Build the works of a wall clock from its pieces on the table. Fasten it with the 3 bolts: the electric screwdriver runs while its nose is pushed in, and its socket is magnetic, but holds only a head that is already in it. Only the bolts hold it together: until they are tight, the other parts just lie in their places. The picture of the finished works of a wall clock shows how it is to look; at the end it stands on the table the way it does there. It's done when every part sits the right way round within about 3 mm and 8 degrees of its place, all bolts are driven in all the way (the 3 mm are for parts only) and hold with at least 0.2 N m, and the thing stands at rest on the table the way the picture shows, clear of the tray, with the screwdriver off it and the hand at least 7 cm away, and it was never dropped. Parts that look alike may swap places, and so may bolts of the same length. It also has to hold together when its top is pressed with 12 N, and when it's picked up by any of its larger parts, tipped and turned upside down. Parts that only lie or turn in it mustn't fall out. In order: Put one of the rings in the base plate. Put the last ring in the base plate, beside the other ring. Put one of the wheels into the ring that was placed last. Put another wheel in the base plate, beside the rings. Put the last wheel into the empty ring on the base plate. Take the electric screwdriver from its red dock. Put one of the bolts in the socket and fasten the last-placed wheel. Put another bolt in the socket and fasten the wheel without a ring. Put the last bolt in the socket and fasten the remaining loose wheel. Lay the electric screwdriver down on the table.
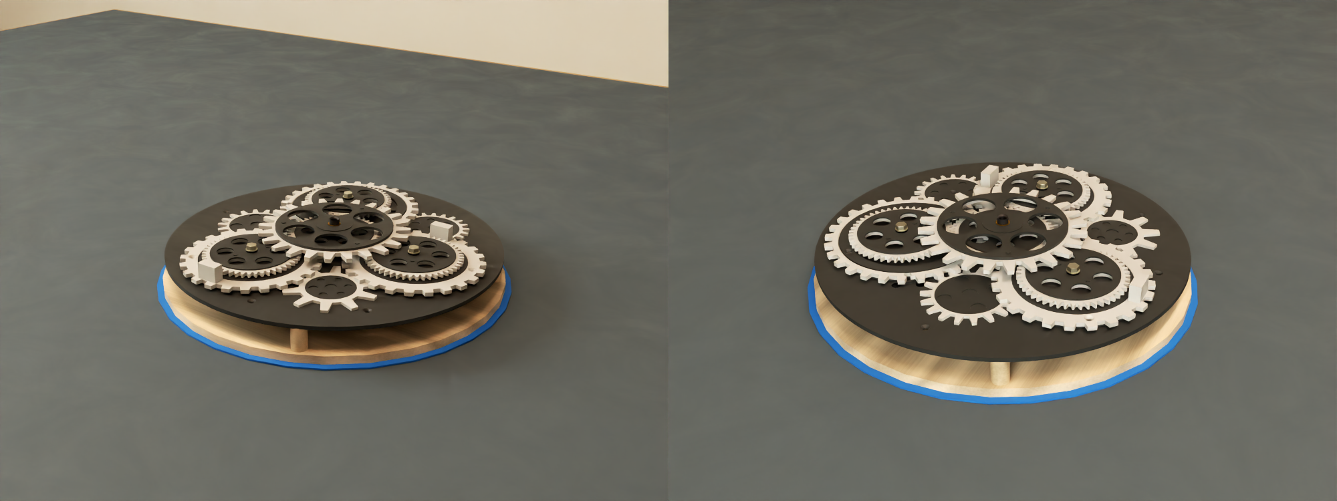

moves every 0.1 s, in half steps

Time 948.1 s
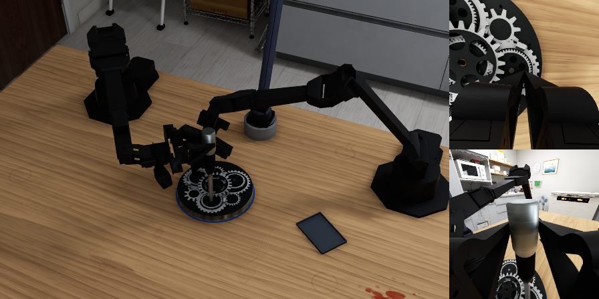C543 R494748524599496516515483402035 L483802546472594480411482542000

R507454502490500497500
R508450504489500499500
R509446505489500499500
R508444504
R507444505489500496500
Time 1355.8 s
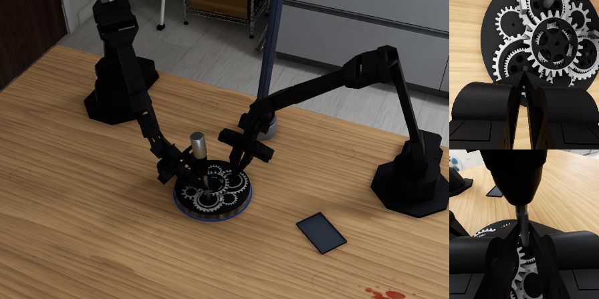C543 R489788521569545442434505425011 L511802542474594478410485540000

R500476490496498495500
R503480488496488495500
R507478487493472495500
R510476487493458495500
R511476488492444496500
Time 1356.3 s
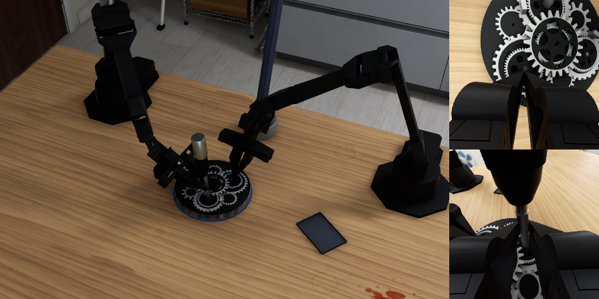C543 R490787521575544451443505418011 L511802542474594478410485540000

R511476491492436496500
R511476494492432496500
R509476495492430496500
R507476497493430498500
R506476498493432498500
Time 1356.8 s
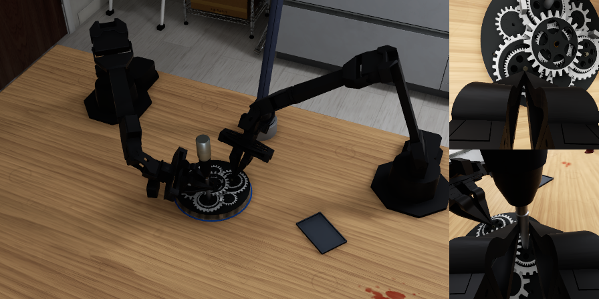C543 R493786521590542492491503400011 L511802542474594478410485540000

R506476498493432498500
R504474499492432496500
R504474499492430496500
R504474502492432496500
R502474503492434496500
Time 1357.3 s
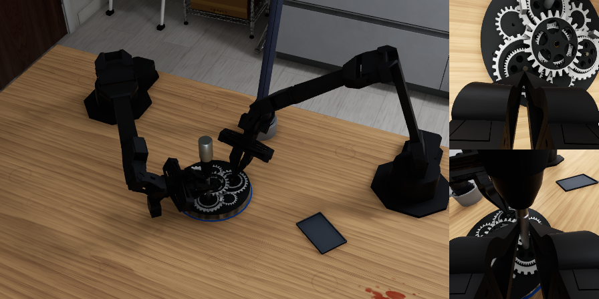C543 R494786523584542535538501407011 L511802542474594478410485540000

R500474503492442496500
R498474501492454496500
R497476500492468496500
R498478497493482498500
R496478495
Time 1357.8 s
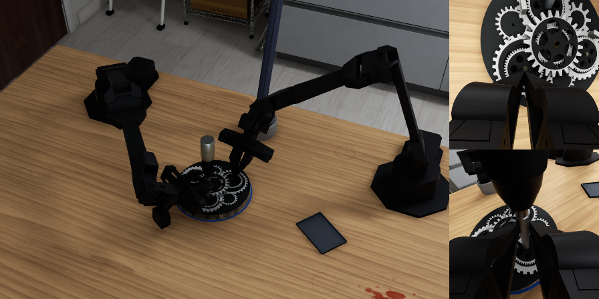C543 R494786525572542555561499421011 L511802542474594478410485540000

hold
hold
hold
hold
hold
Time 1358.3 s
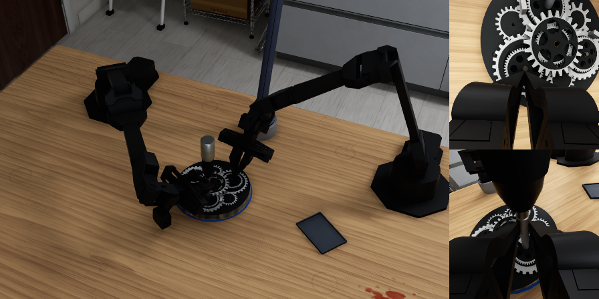C543 R494785525571542556562498422011 L511802542474594478410485540000

hold
hold
hold
hold
hold
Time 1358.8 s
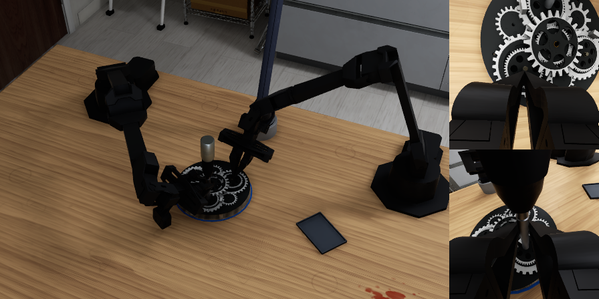C543 R494785525571542556562498422011 L511802542474594478410485540000

hold
hold
hold
hold
hold
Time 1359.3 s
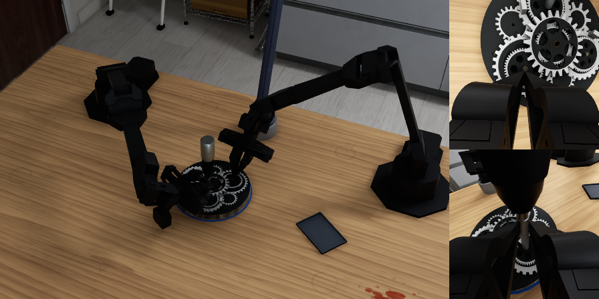C543 R494785525571542556562498422011 L511802542474594478410485540000

hold
hold
hold
hold
hold
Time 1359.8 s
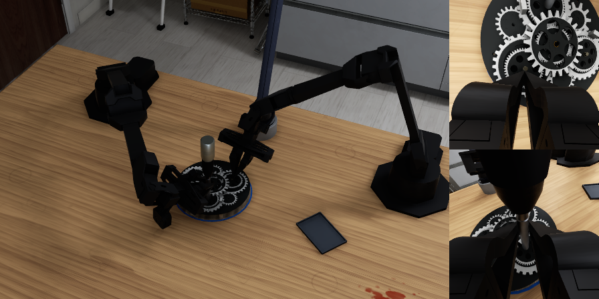C543 R494785525571542556562498422011 L511802542474594478410485540000

hold
hold
hold
hold
hold
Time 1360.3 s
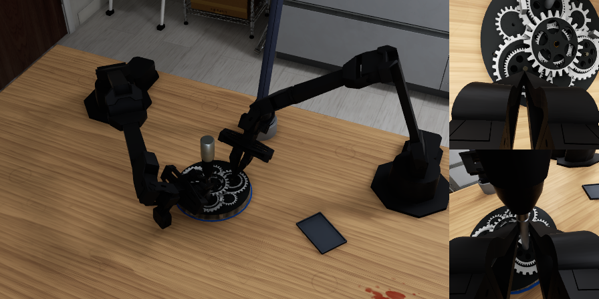C543 R494785525572542556562498422011 L511802542474594478410485540000

hold
hold
hold
hold
hold
